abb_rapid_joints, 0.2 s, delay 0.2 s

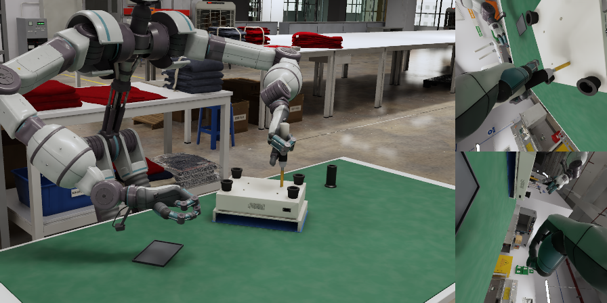R joints 82 70 -101 92 -122 -36 124, 762 -386 144, 97 5 -22, 1 97 25, 0, tips 24 50 133, 28 65 134, 9 54 85. L joints 95 50 -91 113 39 -34 -41, 774 92 241, 88 5 -47, 10 95 29, 0, tips 85 -118 97, 31 -48 97, 7 -50 89. Torso joints 502. Base. Camera 1757 -1418 715, -63 73 -26, 75 66 3
T_ROB_R: MoveAbsJ [82.0,69.7,-100.6,92.2,-121.7,-36.1,124.3], vmax, fine, tool0;
T_ROB_R: g_MoveTo 0.0;
T_ROB_R: Set_thumb [24.0,49.8,132.6];
T_ROB_R: Set_index [28.0,64.7,134.2];
T_ROB_R: Set_middle [9.0,54.1,85.0];
T_ROB_L: MoveAbsJ [95.0,50.4,-90.7,112.6,39.0,-34.0,-40.6], vmax, fine, tool0;
T_ROB_L: g_MoveTo 0.0;
T_ROB_L: Set_thumb [84.5,-118.0,97.4];
T_ROB_L: Set_index [30.9,-48.4,97.4];
T_ROB_L: Set_middle [6.9,-50.3,88.6];
Set_torso [501.9];
Set_base [0.0,0.0,0.0];

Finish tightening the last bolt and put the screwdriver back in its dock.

T_ROB_R: MoveAbsJ [82.1,69.7,-100.6,92.2,-121.7,-36.0,124.4], vmax, fine, tool0;
T_ROB_R: g_MoveTo 0.5;
T_ROB_R: Set_thumb [24.2,50.4,132.3];
T_ROB_R: Set_index [27.8,63.9,133.8];
T_ROB_L: MoveAbsJ [94.8,50.2,-90.6,112.6,38.5,-34.1,-40.3], vmax, fine, tool0;
T_ROB_L: Set_thumb [82.9,-118.3,98.4];
T_ROB_L: Set_index [31.7,-49.0,91.0];
T_ROB_L: Set_middle [7.6,-51.9,82.2];
Set_base [0.1,0.0,0.0];
